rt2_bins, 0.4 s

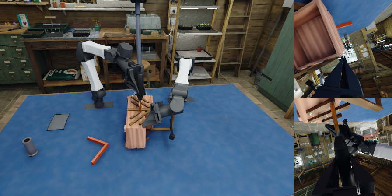R 367 -45 294, 82 47 -32, -49 87 0, 35. L 484 -39 166, -12 -95 -30, 80 -27 54, 3. Camera 1113 -134 744, -82 14 -55, 15 99 2

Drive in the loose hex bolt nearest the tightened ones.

0 129 129 143 134 123 128 171 128 128 128 128 128 128 242
